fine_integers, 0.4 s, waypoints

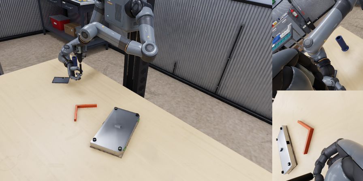R 423 61 117, -53 85 4, 55 38 -74, 0, tips 17 39 107, 24 51 109, 6 44 68, -13 41 60. L 420 62 264, 0 -3 -100, -19 98 -3, 23, tips 17 -29 123, 25 -66 124, 6 -70 124, -14 -43 57. Base. Camera 923 1168 848, -55 -60 -57, -77 63 9
42294,6095,11720,-12215,-9180,-1422,0,1668,3913,10721,2428,5101,10898,560,4428,6843,-1333,4127,6045,42036,6214,26355,3017,-31262,522,2253,1689,-2912,12298,2526,-6591,12372,560,-7038,12432,-1354,-4263,5652,0,0,0

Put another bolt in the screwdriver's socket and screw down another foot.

42447,6208,11698,-11472,-10077,-2534,0,1831,4216,10616,2428,4705,10613,560,4428,6832,-1320,4130,6035,42006,6153,26342,3019,-31277,515,796,2015,-6199,10902,2539,-5342,12004,460,-4842,11434,-1342,-4258,5669,0,2,1
